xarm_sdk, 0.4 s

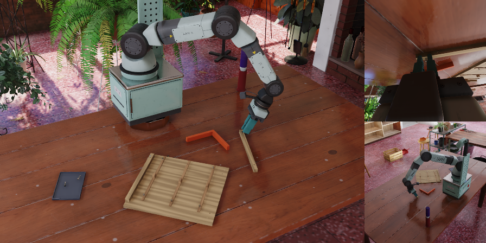R 314 313 35, -15 -38 -91, 92 -40 1, 13. Camera 1553 -698 1068, -73 42 -54, 48 88 2
arm.set_servo_cartesian([313.8, 313.5, 35.2, 179.5, 24.1, 66.5])
arm.set_gripper_position(117)

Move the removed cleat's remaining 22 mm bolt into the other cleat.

arm.set_servo_cartesian([313.6, 313.1, 33.2, 179.5, 24.1, 66.5])
